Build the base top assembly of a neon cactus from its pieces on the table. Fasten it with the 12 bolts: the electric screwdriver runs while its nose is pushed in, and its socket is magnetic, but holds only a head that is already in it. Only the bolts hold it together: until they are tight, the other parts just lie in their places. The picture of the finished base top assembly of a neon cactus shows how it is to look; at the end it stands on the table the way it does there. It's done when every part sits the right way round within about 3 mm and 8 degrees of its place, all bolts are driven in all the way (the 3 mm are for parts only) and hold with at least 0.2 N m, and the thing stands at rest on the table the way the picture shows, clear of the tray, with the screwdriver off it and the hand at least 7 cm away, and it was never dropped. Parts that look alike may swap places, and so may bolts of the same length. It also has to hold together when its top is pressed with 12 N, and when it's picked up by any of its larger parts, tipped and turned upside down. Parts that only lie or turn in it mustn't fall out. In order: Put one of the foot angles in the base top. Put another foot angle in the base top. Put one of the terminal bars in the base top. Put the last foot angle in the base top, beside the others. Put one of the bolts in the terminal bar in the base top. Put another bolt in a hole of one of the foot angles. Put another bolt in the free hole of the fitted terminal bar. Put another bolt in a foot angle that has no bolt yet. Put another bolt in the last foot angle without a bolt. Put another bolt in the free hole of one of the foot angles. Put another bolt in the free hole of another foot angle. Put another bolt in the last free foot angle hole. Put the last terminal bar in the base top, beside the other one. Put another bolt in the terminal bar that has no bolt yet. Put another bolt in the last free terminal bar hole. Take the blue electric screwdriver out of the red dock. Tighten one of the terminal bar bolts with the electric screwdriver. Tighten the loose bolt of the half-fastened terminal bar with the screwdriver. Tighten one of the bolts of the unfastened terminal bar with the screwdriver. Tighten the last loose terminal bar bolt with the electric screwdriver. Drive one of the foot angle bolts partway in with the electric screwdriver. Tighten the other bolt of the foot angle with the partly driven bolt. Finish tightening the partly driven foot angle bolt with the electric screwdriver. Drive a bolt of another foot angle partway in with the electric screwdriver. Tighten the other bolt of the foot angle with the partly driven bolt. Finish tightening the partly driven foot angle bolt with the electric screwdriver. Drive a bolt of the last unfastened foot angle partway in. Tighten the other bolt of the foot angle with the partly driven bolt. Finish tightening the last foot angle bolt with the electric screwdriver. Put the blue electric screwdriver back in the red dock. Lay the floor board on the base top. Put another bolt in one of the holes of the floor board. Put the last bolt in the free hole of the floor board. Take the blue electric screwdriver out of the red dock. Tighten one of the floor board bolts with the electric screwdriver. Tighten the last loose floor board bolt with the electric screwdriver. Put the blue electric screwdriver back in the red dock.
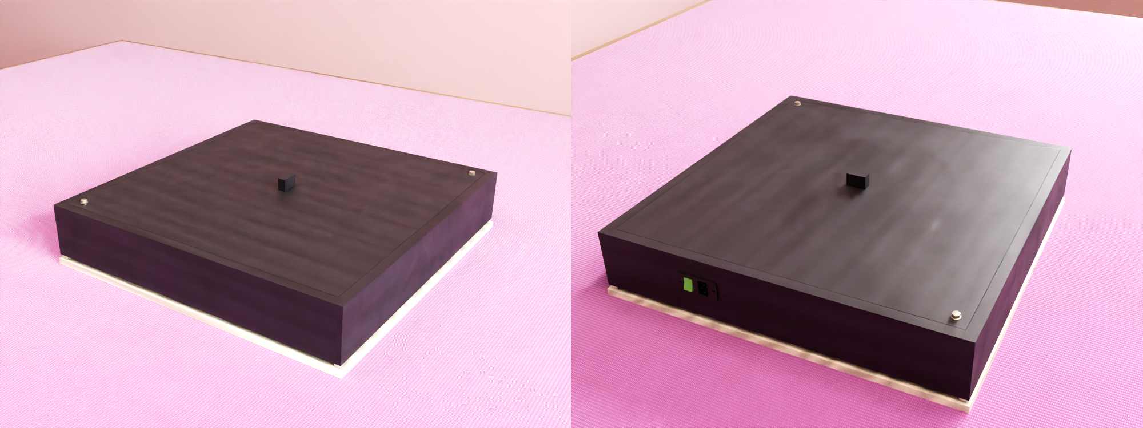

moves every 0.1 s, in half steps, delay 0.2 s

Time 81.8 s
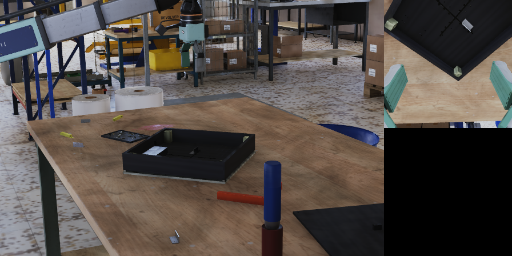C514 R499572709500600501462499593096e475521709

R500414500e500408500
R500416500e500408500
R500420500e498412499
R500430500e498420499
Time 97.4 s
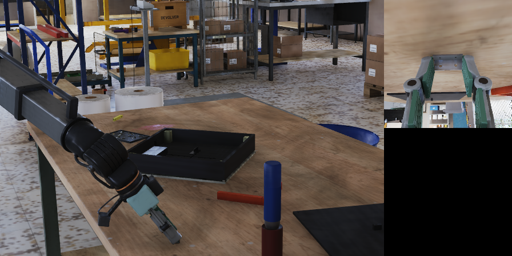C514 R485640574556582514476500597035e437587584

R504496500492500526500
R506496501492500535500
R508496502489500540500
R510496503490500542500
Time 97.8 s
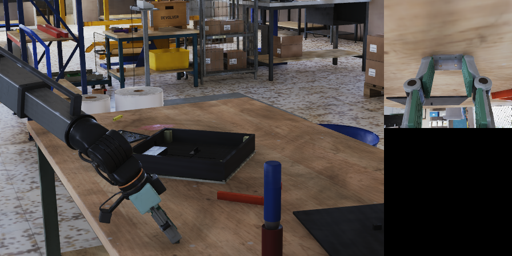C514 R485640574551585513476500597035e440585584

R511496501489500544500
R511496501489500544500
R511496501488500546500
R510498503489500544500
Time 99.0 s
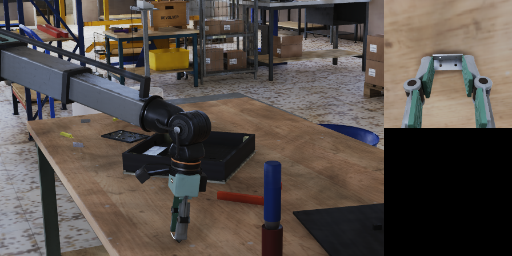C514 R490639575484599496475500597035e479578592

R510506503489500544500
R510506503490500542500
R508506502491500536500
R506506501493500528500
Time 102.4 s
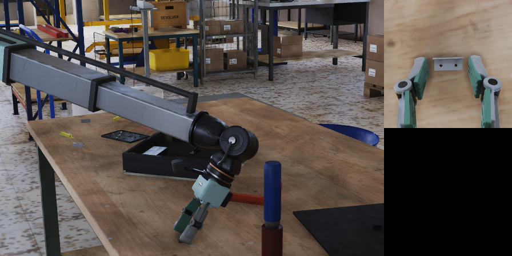C514 R492640576446583487475500597050e502588596

R496498500509500464500
R497498498510500462500
R497498498510500462500
R496500500509502464500
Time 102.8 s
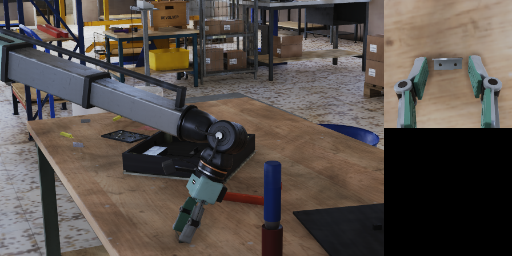C514 R492640576456589489475499597050e495584595

R494502499509502464500
R496502500510500462500
R496504500508500461500
R497504498508500465500
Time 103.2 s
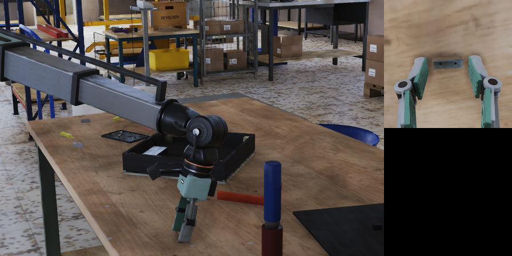C514 R491640575477597495476499597050e484580593

R497504498508500470500
R498504499506500478500
hold
hold
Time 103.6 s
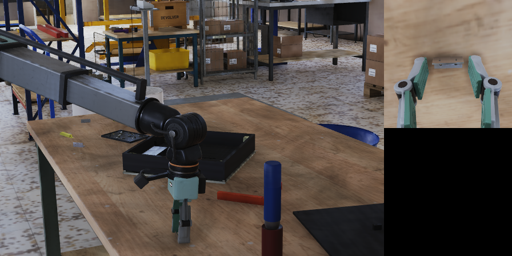C514 R490640575495600499476499597050e474579591

hold
hold
hold
hold
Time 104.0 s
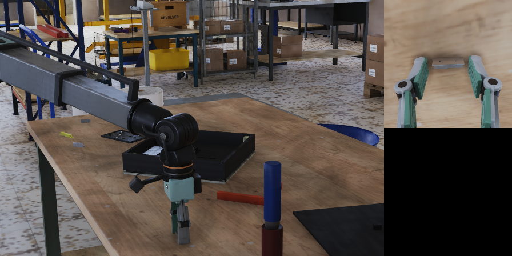C514 R490641575501600501476500597050e471579590

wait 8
R500500500500500500460
R500500500500500500460
R500500500500500500460
hold
R500500500500500500490
R500500500500500500490
R500500500500500500490
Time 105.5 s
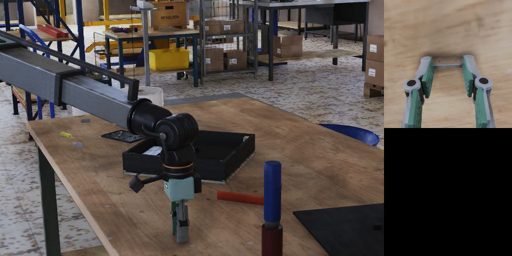C514 R490641575501600501476499597035e471579590

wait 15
R500496500
R499490502
R500480504
R501470510
R504458525500496500500
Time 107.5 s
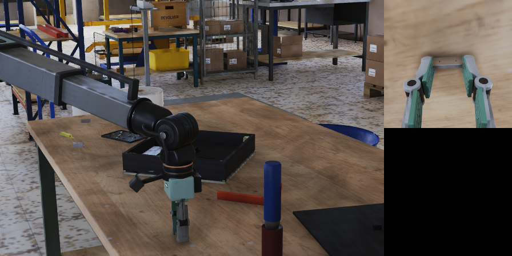C514 R490640575501600501476499597035e470579590

R508450546500492500500
R511444573500484500500
R516442598500480500500
R517446620500476500500
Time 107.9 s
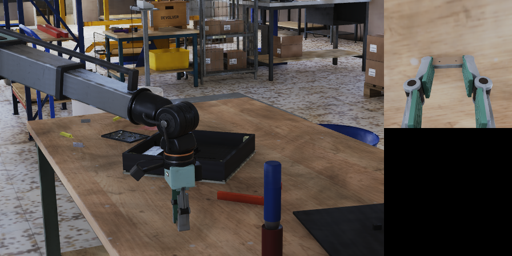C514 R491634579501600501473499596035e471574593

R519452633500474500500
R520460640500472500500
R519466642500472500500
R516474642500472500500
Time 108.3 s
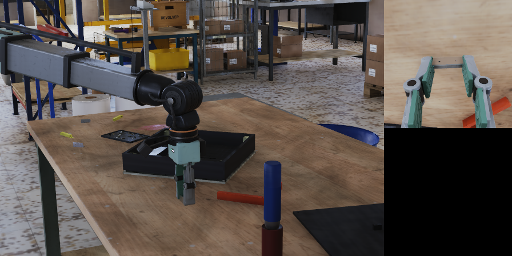C514 R493627594501600501463500593035e472566608

R513478643500472500500
R515480644500470500500
R515482644501470498500
R517484645503470499500
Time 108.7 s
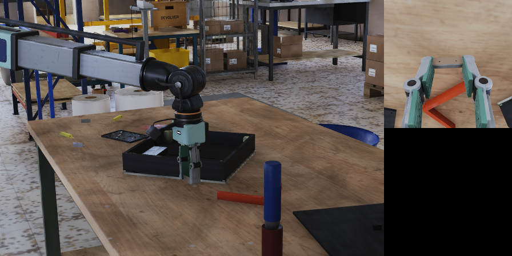C514 R496622616501600500450500587035e474562628

R518486646503472499500
R517488648502472501500
R517492648500472500500
R516496647500470500500
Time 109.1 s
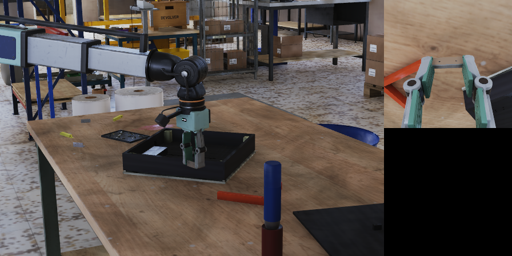C514 R499619641501600501436500576035e475560647

R518498643500470500500
R518500643500470500500
R518500646502472501500
R516502647502472501500
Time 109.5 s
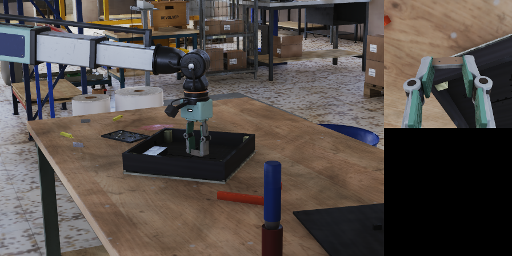C514 R502618663501600500424500565035e477559667

R516502647503472499500
R514508646501470498500
R517512645501470498500
R515518635500472500500
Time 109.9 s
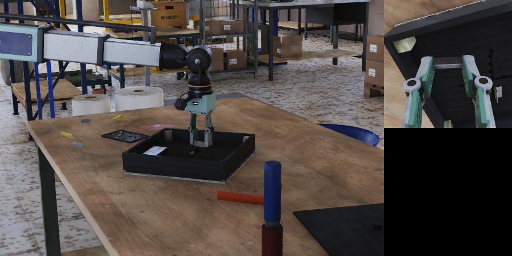C514 R504618686500600501415500553035e479559686

R516522622500476500500
R512526596502480501500
R508528571
R506528542502492501500
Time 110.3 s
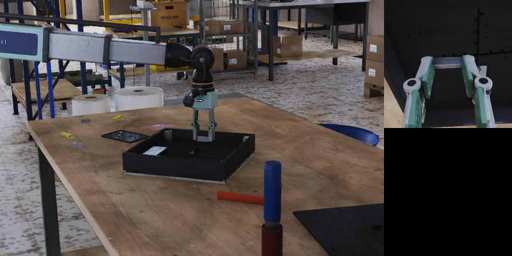C514 R507621706500600500409500541035e481561705

R503526523
R502520508
R502516501
hold
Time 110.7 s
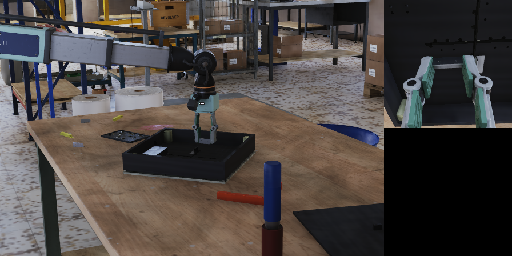C514 R508625713500600501407500536035e483565712

hold
R500502500
hold
hold
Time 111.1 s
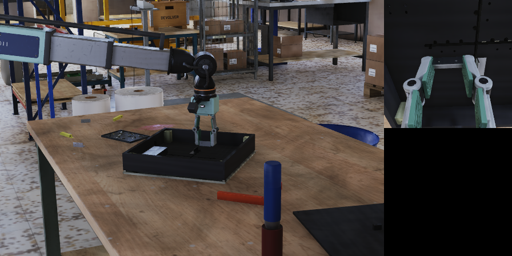C514 R508627713500600501407500536035e483566712

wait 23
R500508500
R500516500
R502524501498500499500
R501526503
R501526503
R499524502
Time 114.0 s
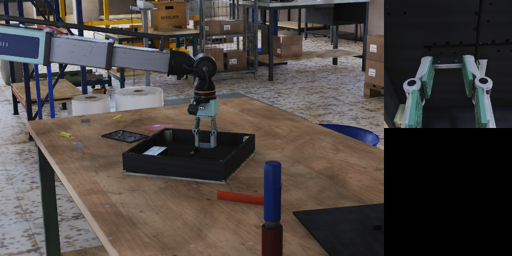C514 R508629713500600501407500536035e483568712

R500522500
R500520500
R500516500
R500514500
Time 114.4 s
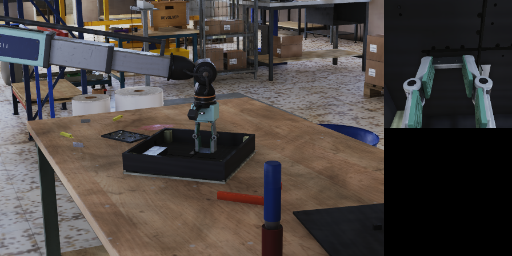C514 R508633714500600500407500536035e483571713

hold
R500506500
hold
hold
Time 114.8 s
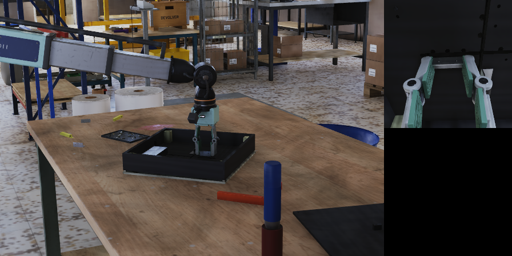C514 R508635714500600500407500536035e483573713

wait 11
R500500500503500499500
R500500500504500500500
hold
hold
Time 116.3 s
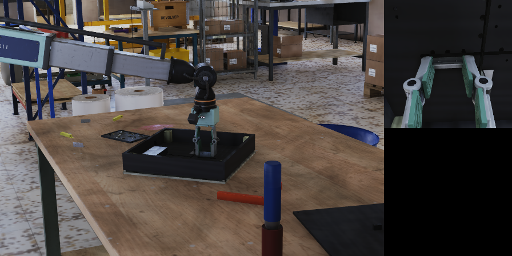C514 R508635714500600501407500536035e483573713

hold
hold
hold
hold
hold
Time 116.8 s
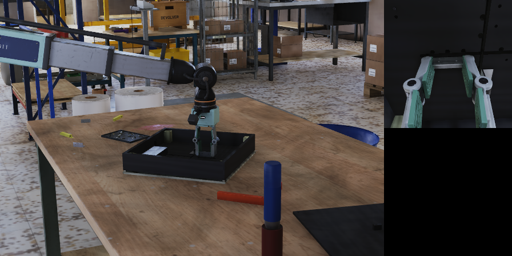C514 R508635714500600502407499536035e483574712

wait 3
R500502500
hold
R500504500
R500504500
R500504500
R500504500
hold
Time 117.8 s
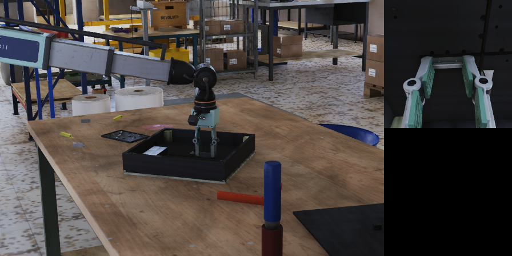C514 R508636714500600502407499536035e483574712

R500504500
hold
R500500500
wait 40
R500500500500500500514
R500500500500500500507
hold
hold
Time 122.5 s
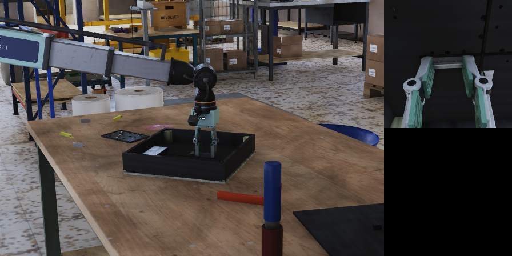C514 R508636714500600502407499536036e483574712

hold
hold
hold
R500496500
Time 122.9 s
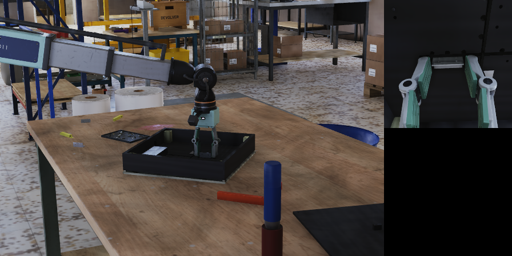C514 R508636714500600502407499536042e483574712

R500490500
R500478500
R498468499
R495450504
R489436512500498500504
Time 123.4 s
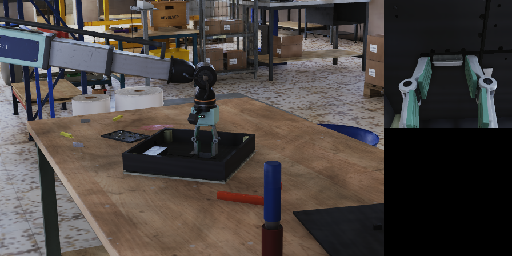C514 R508634714500600502407499536042e483573712

R473428535500496500500
R451432562497492501500
R431442585497490501500
R419452599496488502500
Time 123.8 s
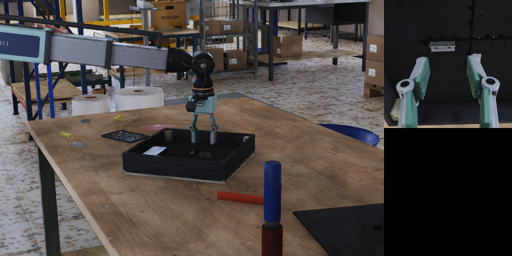C514 R506625716500600502406499535046e481566713

R415462606496488502500
R415468610496488502500
R413474614496488502500
R410480614497488501505
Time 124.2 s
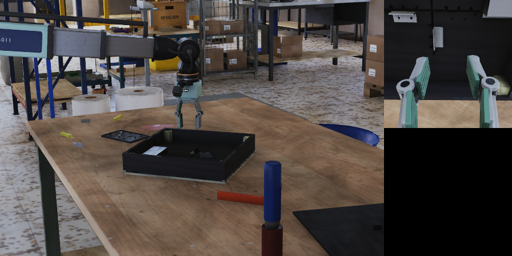C514 R494617731499600500404499529046e471558726

R408486613497488501500
R409490612497488501503
R409492612496486502500
R410492610496486502500
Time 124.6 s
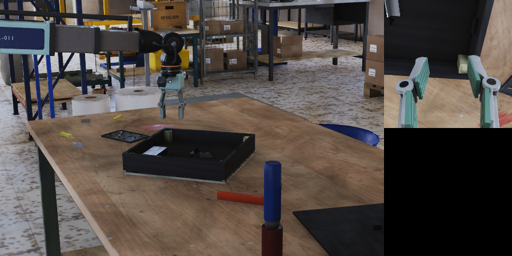C514 R482614746499600498403500524048e458555742

R409492612496486502500
R410492610496488500500
R409494612496488500500
R406496612497488501500
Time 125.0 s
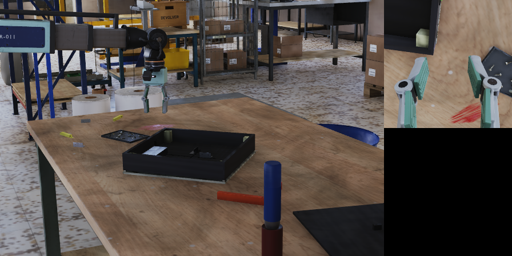C514 R468613763499600496401499517049e446554757

R406496612497488501500
R407498611497486501500
R409498612497486501500
R411500613497486501500
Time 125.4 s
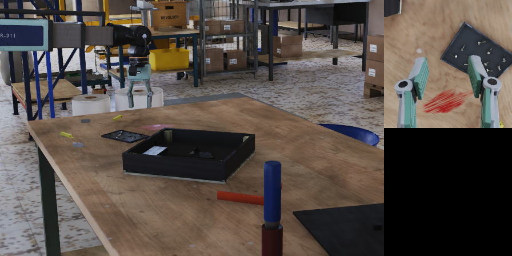C514 R452612783499600493400500510049e433553772

R411502613497488501500
R409506612497488501500
R408508613496488502500
R407510615496488502500
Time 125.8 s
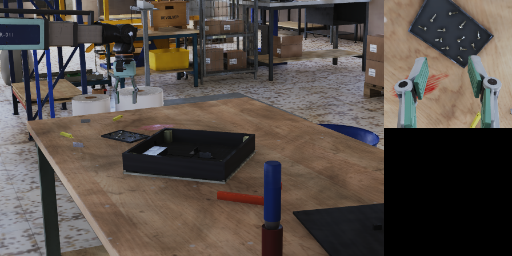C514 R439612800500600491400500503049e421553788

R407510615496488500500
R407512615496486500500
R408512613496486500500
R413514614497486501500
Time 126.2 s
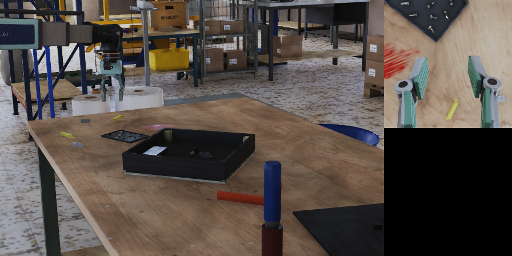C514 R426613815500599489400500497049e410554804

R413516614497488501500
R410518614497488501500
R408524613497488501500
R411534613497488501500
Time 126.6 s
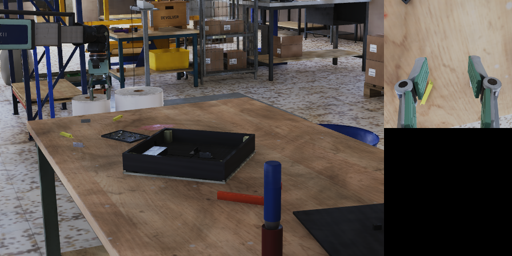C514 R411616835501599486401500489049e398556820

R422548601497488501500
R435560583
R457562556498494499500
R476556530500496500500
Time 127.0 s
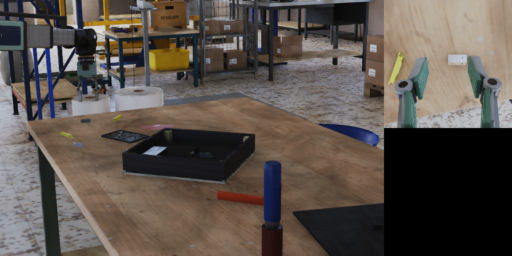C514 R398621852502599484402500483049e387561837

R490546510
R497534501
R499524497
R501516498
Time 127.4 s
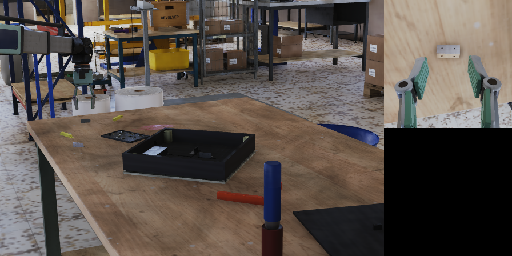C514 R394630857503599483402500481049e382569844

R501512498
hold
hold
R500500500
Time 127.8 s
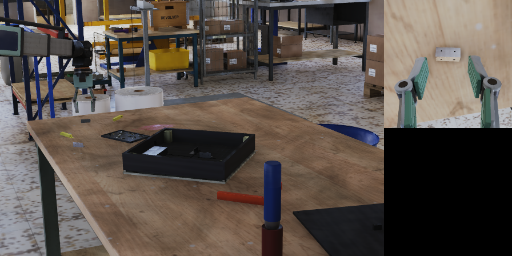C514 R394632856503599484402500480049e382571844

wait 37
R500494500
R500488500
R500486500500504500500
R501488498497510501500
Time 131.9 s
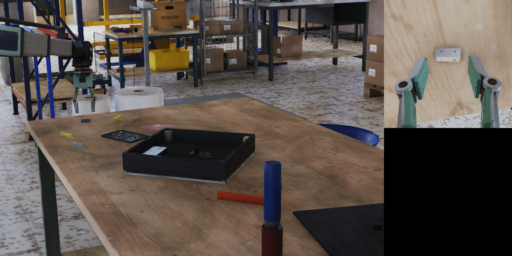C514 R394632856503599484402500481049e382571844

R501492498496518500500
R501494498494526499500
R499496497491534500500
R499498497491540500500
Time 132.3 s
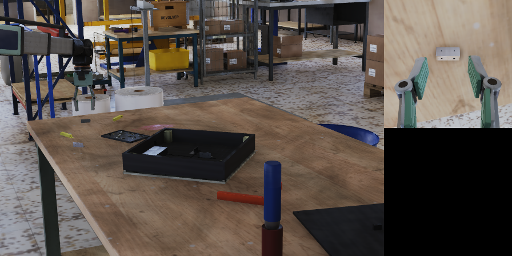C514 R394630856502598483401499484049e383570844

R499498497488546500500
R499498497488548500500
R500498496487550502500
R500498496489550503500
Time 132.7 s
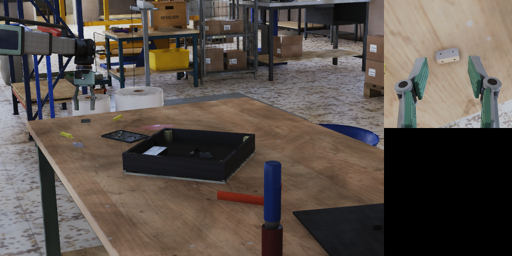C514 R394630856499598478400499504049e384570846

R500498496489550503500
R498498496489550503500
R498500496488550505500
R498500496490550506500
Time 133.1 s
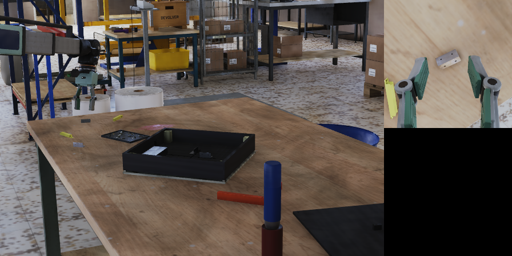C514 R394629855490596473406499533049e388571849

R499500497490550506500
R499498497492550507500
R498498499492552507500
R497498498491552508500
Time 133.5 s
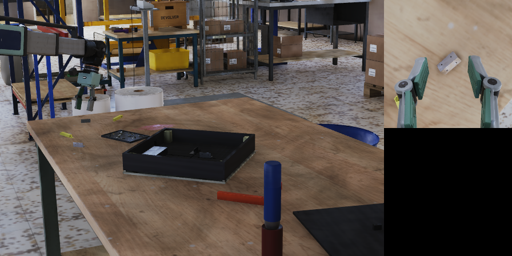C514 R393629854480594472418499557049e393572849

R499500497492550509500
R499500497492550509500
R499500497494550510500
R498498499494550510500
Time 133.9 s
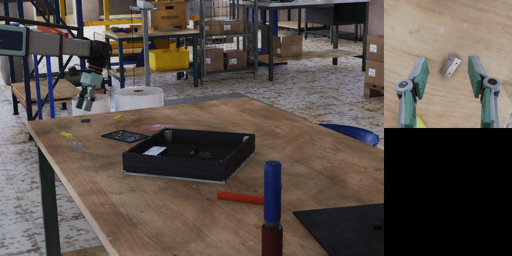C514 R393629854469591475436499577049e399572848

R498498499494550510500
R498500499496550511500
R498500499496550511500
R499500497496550511500
